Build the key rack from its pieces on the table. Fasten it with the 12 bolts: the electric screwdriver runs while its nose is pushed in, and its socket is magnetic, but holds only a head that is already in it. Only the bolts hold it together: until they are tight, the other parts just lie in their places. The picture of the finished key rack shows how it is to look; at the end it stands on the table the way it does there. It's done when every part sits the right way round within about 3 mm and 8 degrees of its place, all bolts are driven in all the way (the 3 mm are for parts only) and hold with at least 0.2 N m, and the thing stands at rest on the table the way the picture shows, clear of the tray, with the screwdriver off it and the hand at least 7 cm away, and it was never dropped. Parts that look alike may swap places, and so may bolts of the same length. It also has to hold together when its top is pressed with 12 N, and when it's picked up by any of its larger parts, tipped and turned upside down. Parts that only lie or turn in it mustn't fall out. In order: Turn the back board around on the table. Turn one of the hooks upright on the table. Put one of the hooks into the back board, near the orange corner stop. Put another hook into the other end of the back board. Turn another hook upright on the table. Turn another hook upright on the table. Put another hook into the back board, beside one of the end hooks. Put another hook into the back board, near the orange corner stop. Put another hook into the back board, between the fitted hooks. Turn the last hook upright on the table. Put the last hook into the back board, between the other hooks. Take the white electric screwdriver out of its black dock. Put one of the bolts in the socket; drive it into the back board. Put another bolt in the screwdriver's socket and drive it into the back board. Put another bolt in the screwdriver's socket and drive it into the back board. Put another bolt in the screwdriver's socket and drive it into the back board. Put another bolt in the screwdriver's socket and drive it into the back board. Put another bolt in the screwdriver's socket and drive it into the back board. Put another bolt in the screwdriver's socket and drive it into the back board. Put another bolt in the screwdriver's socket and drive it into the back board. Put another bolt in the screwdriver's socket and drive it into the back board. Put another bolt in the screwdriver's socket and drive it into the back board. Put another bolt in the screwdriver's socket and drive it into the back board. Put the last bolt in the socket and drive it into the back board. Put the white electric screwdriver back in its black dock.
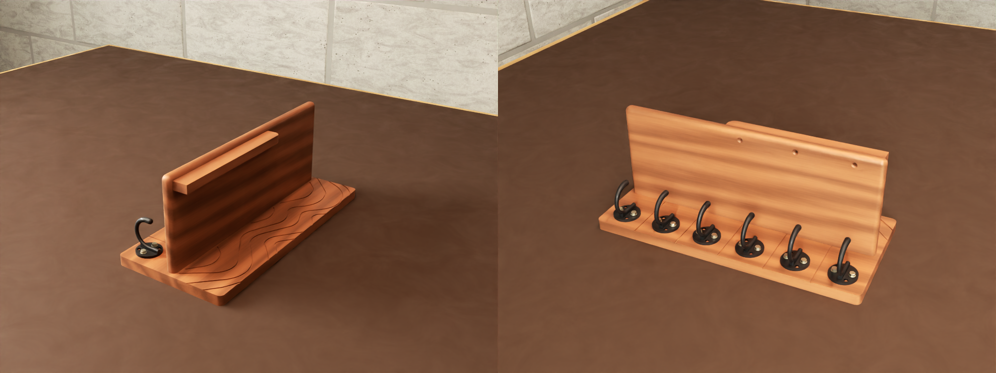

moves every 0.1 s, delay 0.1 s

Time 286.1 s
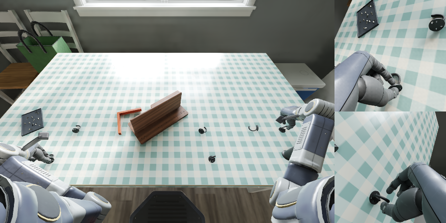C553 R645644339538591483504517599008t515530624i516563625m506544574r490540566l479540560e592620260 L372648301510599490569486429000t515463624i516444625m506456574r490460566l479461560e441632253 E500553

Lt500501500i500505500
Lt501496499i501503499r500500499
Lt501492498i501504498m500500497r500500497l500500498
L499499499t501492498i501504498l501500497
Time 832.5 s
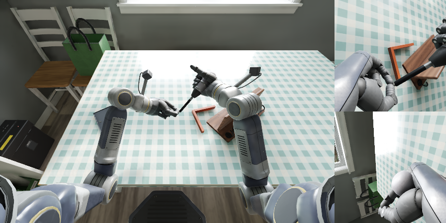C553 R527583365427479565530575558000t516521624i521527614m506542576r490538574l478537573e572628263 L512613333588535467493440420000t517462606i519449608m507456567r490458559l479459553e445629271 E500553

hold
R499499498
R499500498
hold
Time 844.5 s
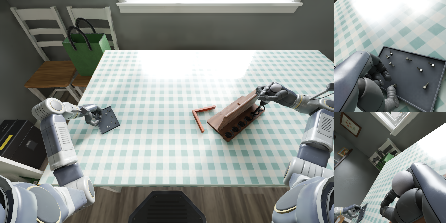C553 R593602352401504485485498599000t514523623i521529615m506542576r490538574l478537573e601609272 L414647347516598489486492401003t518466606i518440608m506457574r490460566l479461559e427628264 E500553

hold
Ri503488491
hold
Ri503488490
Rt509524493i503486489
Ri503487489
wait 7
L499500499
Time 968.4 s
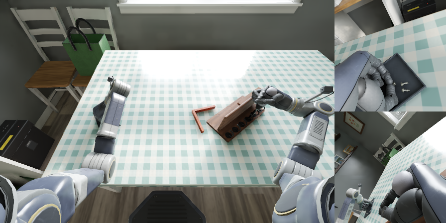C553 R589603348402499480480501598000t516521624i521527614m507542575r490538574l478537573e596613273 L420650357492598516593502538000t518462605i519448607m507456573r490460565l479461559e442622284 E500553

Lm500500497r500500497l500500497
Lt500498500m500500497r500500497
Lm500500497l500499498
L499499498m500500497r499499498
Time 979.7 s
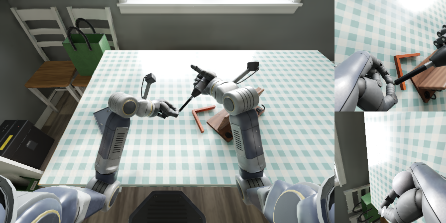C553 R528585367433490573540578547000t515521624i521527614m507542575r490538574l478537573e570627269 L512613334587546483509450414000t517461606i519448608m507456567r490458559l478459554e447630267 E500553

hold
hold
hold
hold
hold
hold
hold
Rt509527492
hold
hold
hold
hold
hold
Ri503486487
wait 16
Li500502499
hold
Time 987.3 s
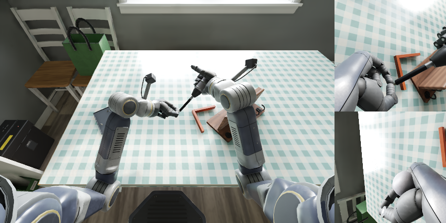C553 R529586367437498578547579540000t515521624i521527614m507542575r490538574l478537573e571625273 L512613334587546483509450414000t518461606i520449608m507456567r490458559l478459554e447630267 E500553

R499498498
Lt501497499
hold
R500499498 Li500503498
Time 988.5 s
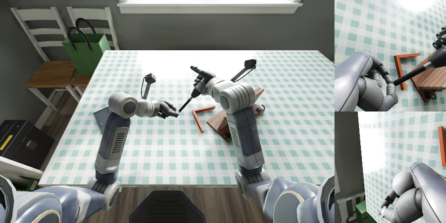C553 R529586367437498578546579540000t515521624i521527614m507542575r490538574l478537573e570625272 L512613334587546483509450414000t518461606i519449608m507456567r490458559l478459554e447630267 E500553

hold
R502503500494505496500 Lt501497498
R504505501489509493500e506488525 L500499499
R500500500496503497500
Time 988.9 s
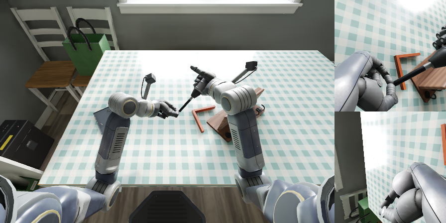C553 R529586366435494576544579543000t515521624i521527614m507542575r490538574l478537573e570626272 L512613334587546483509450414000t518461606i519449608m507456567r490458559l478459554e447630267 E500553

R498496499503497502500
R499496498504497503500
R501496498
R501496500
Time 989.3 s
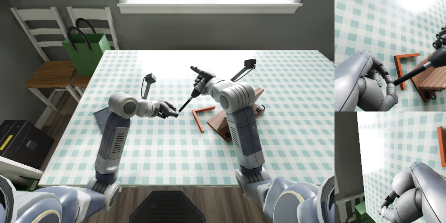C553 R529587367438498578547579539000t515521624i521527614m507542575r490538574l478537573e571625272 L512613334587546483509450414000t518461606i519449608m507456567r490458559l478459554e447630267 E500553

R501496501
hold
hold
Lt499497498
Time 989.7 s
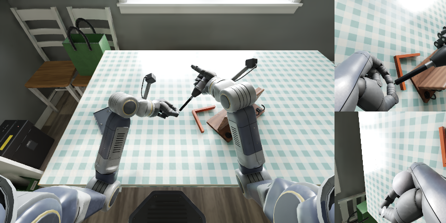C553 R529586367437497578546579540000t515521624i521527614m507542575r490538574l478537573e571625273 L512613334587546483509450414000t519461606i519449608m507456567r490458559l478459554e447630267 E500553

hold
hold
hold
R500499499
hold
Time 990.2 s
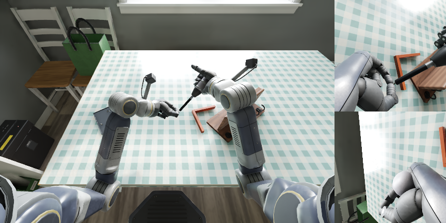C553 R529586367437497578546579540000t515521624i521527614m507542575r490538574l478537573e571625273 L512613334587546483509450414000t519462606i519449608m507456567r490458559l478459554e447630267 E500553

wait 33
Ri503486487
hold
hold
hold
hold
hold
hold
hold
hold
hold
hold
hold
hold
Lt499497498
hold
hold
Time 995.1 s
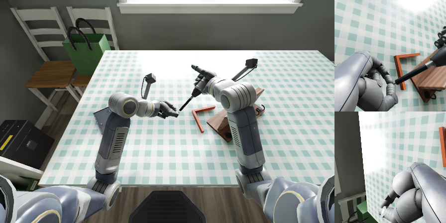C553 R530586367438497578546579540000t516521624i521527614m507542575r490538574l478537573e571625273 L512613334587546483509450414000t518462606i519449608m507456567r490458559l478459554e447630267 E500553

hold
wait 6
Lt501497498
hold
hold
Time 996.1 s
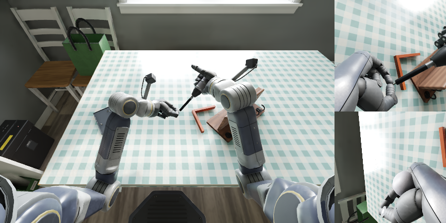C553 R530586367437497578546579540000t516521624i521527614m507542575r490538574l478537573e571625273 L512613334587546483509450414000t517462606i519449608m507456567r490458559l478459554e447630267 E500553

hold
Li500502499
hold
hold
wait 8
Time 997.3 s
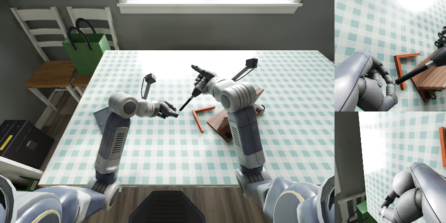C553 R530586367437497578546579540000t516521624i521527614m507542575r490538574l478537573e571625273 L512613334587546483509450414000t518462606i519449608m507456567r490458559l478459554e447630267 E500553

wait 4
L500500499t500498499i500501499
Lt500499500i500501500
Rt510527492 Lt500502500i500499500
Lt500503500i500497500
Lt500505500i499495500
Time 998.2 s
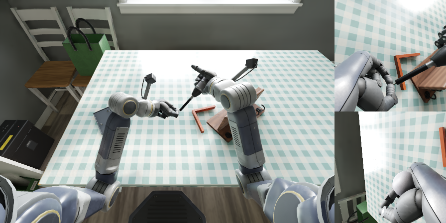C553 R530586367437497578546579540000t516521624i521527614m507542575r490538574l478537573e571625273 L512613334587546483509450414000t518462606i519449608m507456567r490458559l478459554e447630267 E500553

Rt509527492 Lt500507500i499490500m500500502r500500501l500500501
Lt500505500i499491500r500502503l500500502
Lm500500502r500501505l500500503
Lm500500505r500501505l500500502
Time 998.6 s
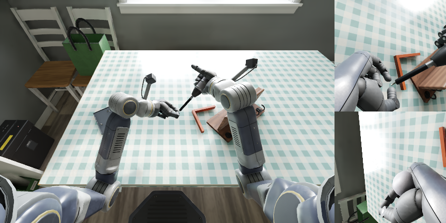C553 R530586367437497578546579540000t516521624i521527614m507542575r490538574l478537573e571625273 L512613334587546483509450414005t518468606i518441607m507456568r490458560l478459554e447630267 E500553

Lm500500505r500500502l500500502
R502497500 L497502497r500500502
R506493504 L493507494
R511491502499499499500 L487510493501504501500l500501501
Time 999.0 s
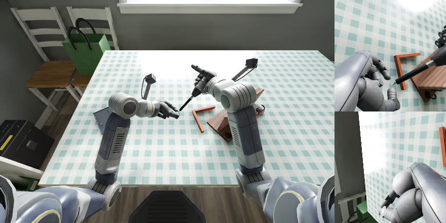C553 R530585367438497578546579540000t516521624i521527614m507542575r490538574l478537573e571625273 L512614334587546483509450414008t518469606i518437608m507456573r490460565l478460558e447630266 E500553

R515492494500498498500 L480510494502512503500m499500501
R521492488501496497500e510501491 L473509497504520506500
R527492486503493495500 L468508501506526508500l501500501
R530492487505490493500 L467508502508530509500l501501501
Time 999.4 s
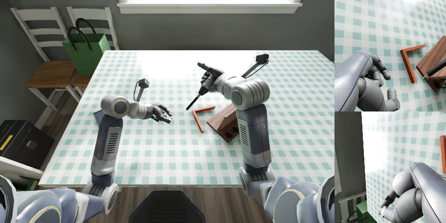C553 R535583367436498577547578542000t516521624i521527614m507542575r490538574l478537573e574624273 L505618331583549473501452412008t518469606i518437608m506456574r490460566l478460559e445630265 E500553

R528493488506488492500e514501486 L468507503509532508500t500497499i500503499m500500498r500500498l501500500e484489529
R526494489507487491500 L469507503510532507500m501500497r500500497l500500497
R524495488508485491500 L469507503511532506500m501500497r500500497l500500497
R523497487510484491500 L470506502512532505500t500498500i500502499m500500497r500500497l500500497e482486522
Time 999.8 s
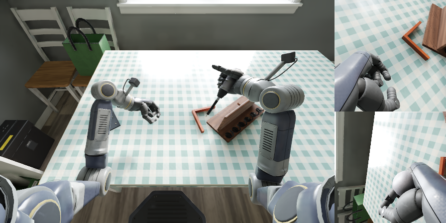C553 R548580360423499564547567557000t516521624i521527614m507542575r490538574l478537573e579625266 L488623332554565446462462416005t518467605i518439607m506457572r490460564l479461558e439626276 E500553

R523498487511484491500 L470506502512532503500m500500497r500500497l501499498e473484520
R523499486512484492500 L470507503512532502500m500500497l501499498e467482517
R523501485513483492500 L469508503513531501500t500499500i500501500m500500497r500499498l500499498e465480514
R524504484513482493500 L470508503513531499500i500501500m500499498e465478511
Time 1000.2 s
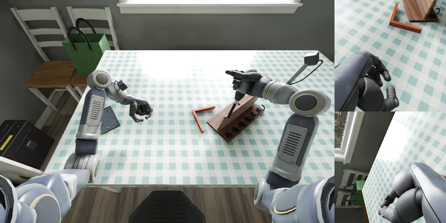C553 R558579354410501544538550578000t516521624i521527614m507542575r490538574l478537573e582625261 L474626333522577440427472437002t518465605i518440606m507456568r490460561l479460555e428619284 E500553

R526506483514482494500 L470507502512532497500t500499500i500501500r500499499e466476510
R528507483515481494500 L469507501511532495500t500501501i500499501m500500505r500500504l500501504e468475509
R530508484516481495500 L469508500511532494500e471474506
R531510485516481496500 L470508500511531493500i500499501m500499504e473473506
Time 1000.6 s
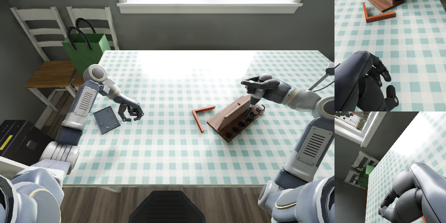C553 R568581348402502522521532592000t516521624i521527614m507542575r490538574l478537573e586624259 L462630335501586449407482469001t518465605i518441606m507456567r490459560l479459554e413609288 E500553

R531514487517481497500 L469507500510531492500m500500502r500500502l500500502e475471506
R525517493515483499500 L467508499508532491500m500500502r500500502e479470508
R511517504511487499500 L466510499507532490500t500501500e483470509
R501519511507492499500t508527492 L467512501506532489500m500500502r500501501l501501501e489470511
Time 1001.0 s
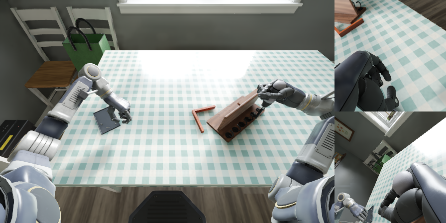C553 R582587341400504495495507600000t516521624i521527614m507542575r490538574l478537573e592619263 L448634336490593465401495514003t518466606i518440607m507456572r490459564l478460558e402597291 E500553

R497521509 L469513503505532488500e496470516
R497521503 L473514503503529489500l500500501e502473518
R499518500 L477514503502524491500e507480517
R501513499 L484515502502518494500
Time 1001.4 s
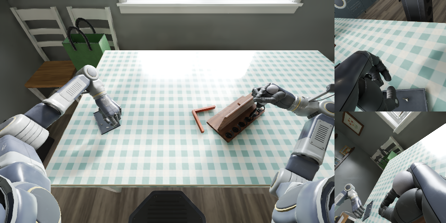C553 R583597344401504485485499599000t516521624i521527614m507542575r490538574l478537573e593618266 L433640337493597477422509562003t517466606i518440607m507456574r490460566l479461559e399585296 E500553

R500505499 L492516501501509497500
R499500499501500498500 L498513499
L500507499
hold
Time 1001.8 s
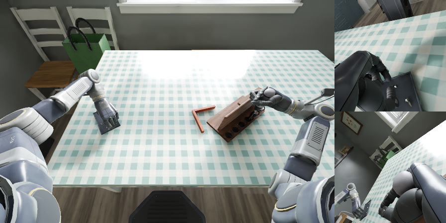C553 R583601344401504485485499599000t516521624i521527614m507542575r490538574l478537573e592618266 L428646339495598479433512574003t517466606i518440607m507456574r490460566l479461560e402584299 E500553

hold
hold
hold
hold
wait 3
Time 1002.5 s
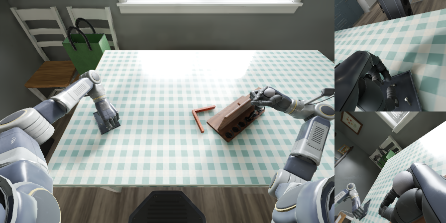C553 R583601344401505485485498599000t516521624i521527614m507542575r490538574l478537573e592618266 L429648339495598479433512574003t517466606i518440607m507456574r490460566l479461560e403584300 E500553

hold
hold
hold
hold
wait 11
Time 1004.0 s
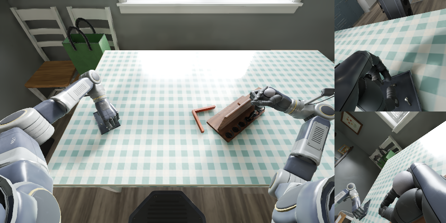C553 R583601344401505485485498599000t516521624i521527614m507542575r490538574l478537573e592618266 L429648339495598479433512574003t517466606i518440607m507456574r490460566l479461560e403584300 E500553

hold
hold
hold
hold
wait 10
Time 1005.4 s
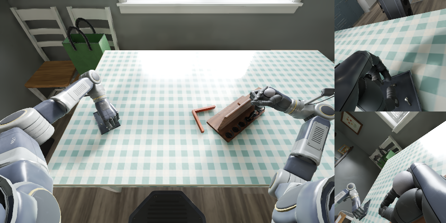C553 R583601344401505485485498599000t516521624i521527614m507542575r490538574l478537573e592618266 L429648339495598479433512574003t517466606i518440607m507456574r490460566l479461560e403584300 E500553

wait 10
Ri503486488
hold
hold
Ri503485487
hold
Rt508526493i503485486
hold
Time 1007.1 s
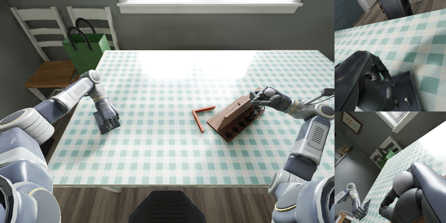C553 R583601344401505485485498599000t515522624i521527614m507542575r490538574l478537573e592618266 L429648339495598479433512574003t517466606i518440607m507456574r490460566l479461560e403584300 E500553

hold
R500500500
R500502500 L500501498
R500503500 L500503499
R500502499 L499505499
R499501500t509527492 L499504499
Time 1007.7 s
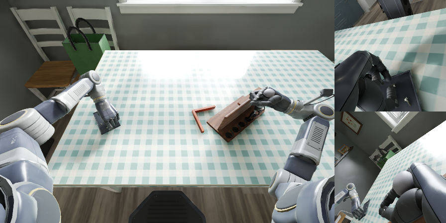C553 R584602345401505485485498599000t515522624i521527614m507542575r490538574l478537573e592618266 L429648339495598479433512573003t517466606i518440607m507456574r490460566l479461560e403584300 E500553

R497500501 L499503499
R496500501 Lt500500501
R497499500
R500499498 Lt500501502i499500501
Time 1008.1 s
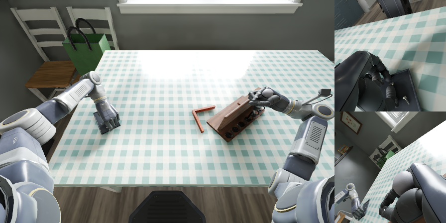C553 R583603346401506485485498599000t515522624i521527614m507542575r490538574l478537573e592618266 L428649339495598480433512574003t517466605i518440607m507456574r490460566l479461560e403585300 E500553

R503499496
R503500495
R500499496 Lt500502503
R498500500
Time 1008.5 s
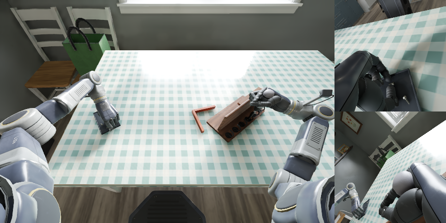C553 R584603345401506485485498599000t515522624i521527614m507542575r490538574l478537573e592618266 L428649339495598480433512574002t517465605i518440608m507456574r490460566l479461560e403585300 E500553

R497500503
R497500503 Lt500503502i499499500
R499500502 L500503498
R502500499
